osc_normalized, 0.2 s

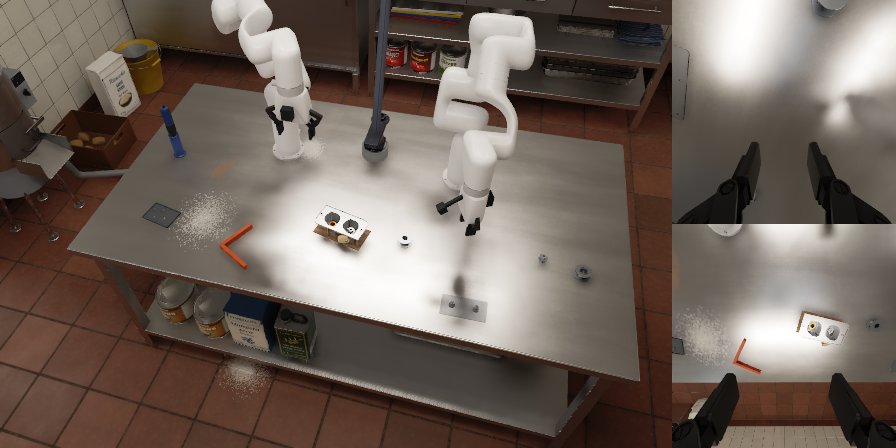R 358 -159 1124, 0 0 -100, 0 100 0, 89. L 386 384 895, 1 0 -100, -91 -41 0, 50. Camera 1519 353 2156, -62 -22 -76, -28 96 -4

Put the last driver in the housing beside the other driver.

[0.000, 0.000, 0.000, 0.000, 0.000, 0.000, -1.00, -0.024, 0.284, -0.004, 0.008, 0.010, -0.087, -0.12]
